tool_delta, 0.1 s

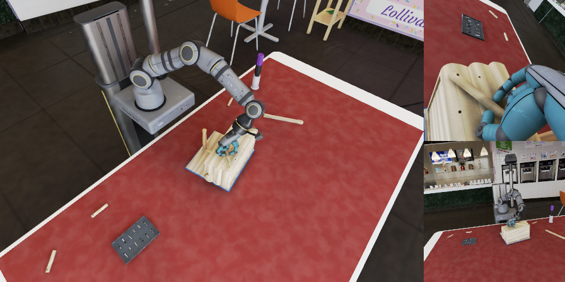R 72 805 557, 5 98 -21, -98 0 -22, 8, tips 16 25 90, 15 54 91, 6 38 53. Base. Camera 946, 1 79 61, 100 -1 0

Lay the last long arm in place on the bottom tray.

R513501499500499500501t500501500i500501501m500500500 B500500500
